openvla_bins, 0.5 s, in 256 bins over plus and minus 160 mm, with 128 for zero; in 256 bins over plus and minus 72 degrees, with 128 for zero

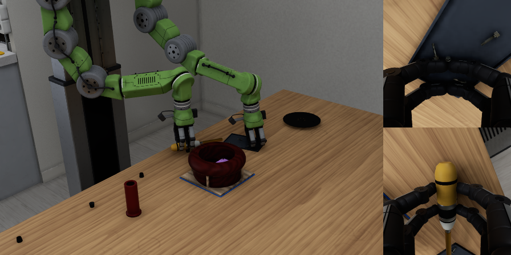R -25 62 1821, 5 90 43, -27 -40 88, 22, tips 19 -20 145, 18 18 145, -18 19 145, -18 -19 145. L 246 66 1875, 17 88 44, -13 -43 90, 0, tips 19 8 128, 18 -7 128, -18 -7 128, -18 7 128. Base. Camera 883, -4 -90 -43

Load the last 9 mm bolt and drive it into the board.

128 128 128 128 128 128 14 128 128 128 128 128 128 128 128 128 128 128 128 128 128 128 128 128 128 0 128 126 127 128 131 127 128 131 127 128 125 127 128 128 128
